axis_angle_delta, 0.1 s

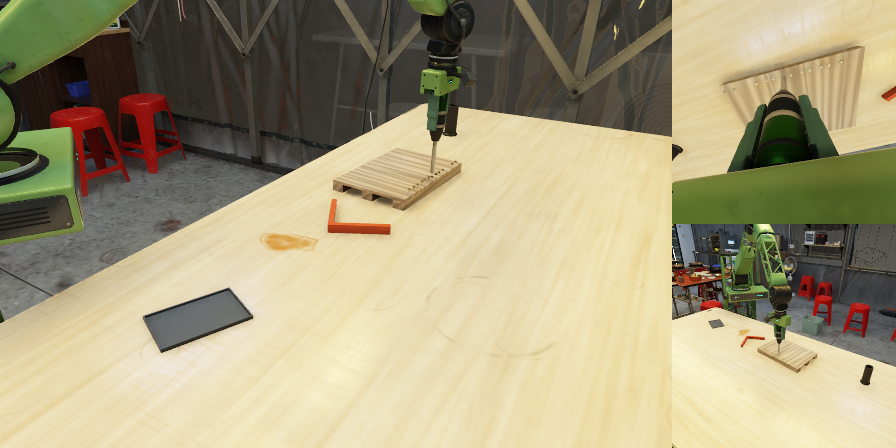R 969 30 155, -1 0 -100, -88 -47 1, 37. Base. Camera 241 -951 506, 38 81 -45, 90 -43 0

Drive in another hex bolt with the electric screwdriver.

position: -0.8 -0.4 2.2; rotation: 0.55 -0.83 -0.08 0.1; gripper: 0.0
base: 0.0 0.0 0.0
